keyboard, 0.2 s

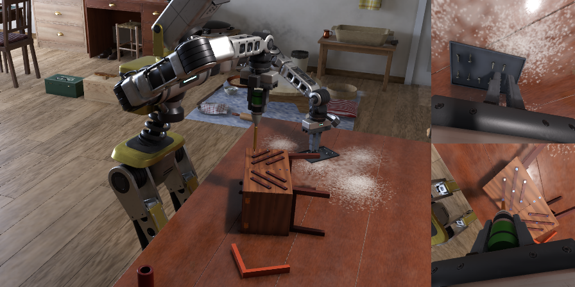R 146 558 1515, 0 100 0, 86 0 -51, 37. L 411 837 1827, 0 100 0, -86 0 -51, 12. Base. Camera 885, 1 41 91, 100 -2 0

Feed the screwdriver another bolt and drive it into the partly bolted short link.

R> d1 f6 w2 x37
